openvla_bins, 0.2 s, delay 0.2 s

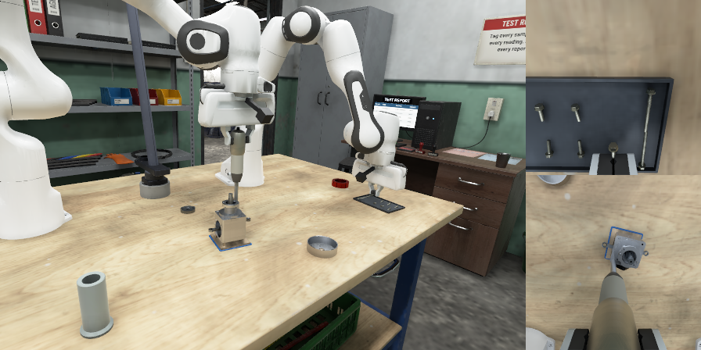R -60 -88 747, -5 96 28, -75 15 -64, 38. L 407 62 1122, -7 96 26, -56 -25 79, 2. Camera 389, 5 -96 -28

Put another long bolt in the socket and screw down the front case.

128 129 128 128 128 128 0 102 116 112 112 119 144 0
